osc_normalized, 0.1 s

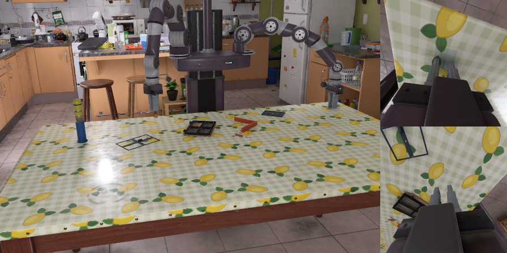R 390 -380 111, 0 1 -100, -85 -52 -1, 20. L 293 651 16, 0 0 -100, 100 9 0, 24. Base. Camera 2105 -515 602, -93 17 -33, 19 98 -3

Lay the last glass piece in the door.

[0.000, 0.000, 0.000, 0.000, 0.000, 0.000, 0.58, 0.000, 0.000, 0.000, 0.000, 0.000, 0.000, 1.00, 0.000, 0.000, 0.000]
